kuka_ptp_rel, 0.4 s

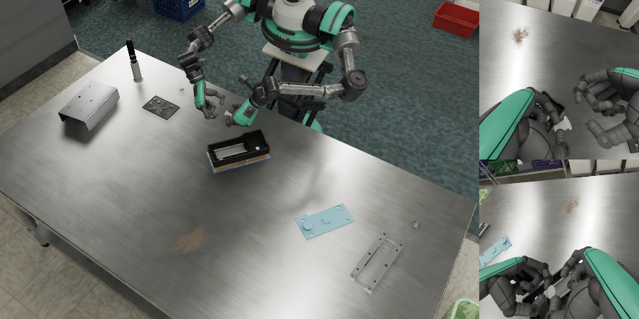R joints 79 19 -45 70 77 -80 57, 617 11 249, -38 69 -61, 90 11 -43, 18, tips 17 24 107, 17 70 107, 6 43 74, -10 40 66, -21 39 59. L joints 84 40 -65 89 84 -65 78, 600 32 220, -20 -75 -63, -88 -14 45, 2, tips 18 -34 106, 18 -58 108, 7 -44 66, -10 -42 59, -22 -41 54. Torso joints 208. Base. Camera 1525 707 1349, -52 -36 -77, -56 83 -1

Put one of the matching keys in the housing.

R: PTP_REL {A1 -0.41, A2 0.76, A3 0.47, A4 0.41, A5 0.48, A6 -0.06, A7 -0.45}
R: GRIP(18.0)
L: PTP_REL {A1 0.40, A2 -0.85, A3 -0.38, A4 -0.18, A5 -0.66, A6 -0.22, A7 0.77}
L: GRIP(0.4)
SET_base({forward -0.1, left 89.4, turn_left 0.20})
